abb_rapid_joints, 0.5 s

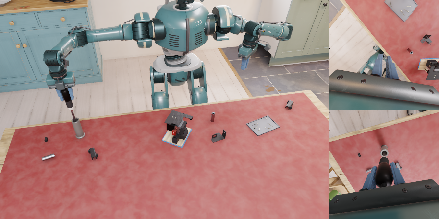R joints 115 91 -103 82 -92 102 -9, 354 -605 262, -1 0 -100, 0 100 0, 34. L joints 68 72 -47 139 103 -110 106, 285 270 273, -1 0 -100, 64 -77 0, 11. Torso joints 390. Base. Camera 1342 -315 1029, -73 12 -68, 17 99 -1
T_ROB_R: MoveAbsJ [115.2,90.6,-103.0,82.0,-92.1,102.5,-8.7], vmax, fine, tool0;
T_ROB_R: g_MoveTo 34.3;
T_ROB_L: MoveAbsJ [68.2,72.3,-46.8,138.8,103.2,-109.6,105.8], vmax, fine, tool0;
T_ROB_L: g_MoveTo 10.8;
Set_torso [389.6];
Set_base [0.0,0.0,0.0];

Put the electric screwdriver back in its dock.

T_ROB_R: MoveAbsJ [108.1,92.3,-107.1,83.7,-90.9,91.3,-8.3], vmax, fine, tool0;
T_ROB_R: g_MoveTo 0.2;
T_ROB_L: MoveAbsJ [68.1,72.4,-46.8,138.8,103.2,-109.5,105.7], vmax, fine, tool0;
Set_base [0.1,-0.2,0.0];
